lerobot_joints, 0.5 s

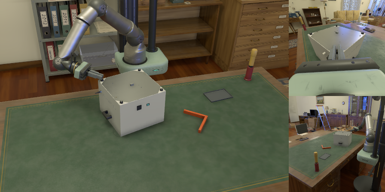R joints 62 42 6 92 61 98 38, 456 -297 216, 52 83 -20, 86 -51 7, 6. Torso joints 431. Base. Camera 1849 -495 1065, -78 25 -57, 29 96 2
{"j1.pos": 62.0, "j2.pos": 41.8, "j3.pos": 5.6, "j4.pos": 91.7, "j5.pos": 60.7, "j6.pos": 97.9, "j7.pos": 38.4, "grip.pos": 5, "t1.pos": 431.1, "forward.pos": 0.0, "left.pos": 0.0, "turn_left.pos": 0.0}

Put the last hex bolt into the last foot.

{"j1.pos": 62.0, "j2.pos": 41.6, "j3.pos": 5.6, "j4.pos": 91.6, "j5.pos": 60.6, "j6.pos": 98.0, "j7.pos": 38.8, "grip.pos": 0, "t1.pos": 431.0, "forward.pos": 0.0, "left.pos": 0.0, "turn_left.pos": 0.0}
